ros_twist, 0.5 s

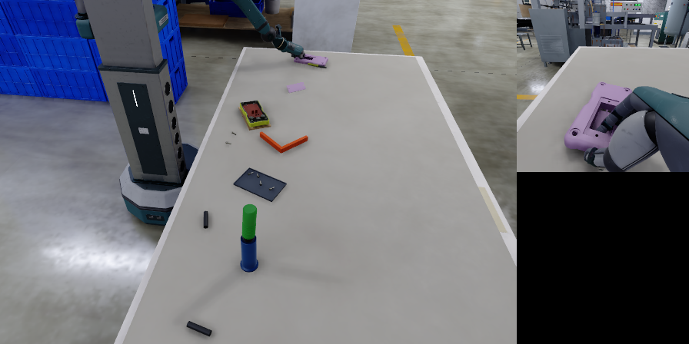R 371 -699 778, 60 -21 -77, -32 -95 0, 12, tips 15 27 124, 15 64 126, 6 45 62. Base. Camera -1454 -726 1551, 74 10 -66, 13 -99 0

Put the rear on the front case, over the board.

twist: {linear: {x: 0.008, y: -0.002, z: -0.001}, angular: {x: -0.06, y: -0.20, z: -0.11}}
gripper: {position: 0.000}
thumb: {thumb_x: 0.000, thumb_y: 0.000, thumb_z: 0.000}
index: {index_x: 0.000, index_y: 0.000, index_z: 0.000}
middle: {middle_x: 0.000, middle_y: 0.000, middle_z: 0.000}
cmd_vel: {linear: {x: 0.000, y: 0.000}, angular: {z: 0.000}}
